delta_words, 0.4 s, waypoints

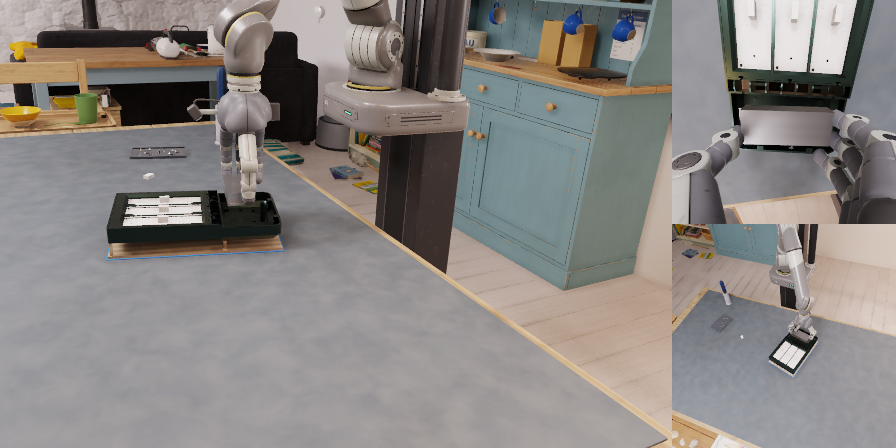R -157 382 1146, 0 100 0, -23 0 97, 106, tips 0 -62 176, 30 65 178, 0 67 178, -30 54 179. Base. Camera 490, 2 37 93, 100 -5 0

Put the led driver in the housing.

R left 4 down 16 away 4 tipaway 0 close 15t500516500i500489500m500485500r500500500 B500500500
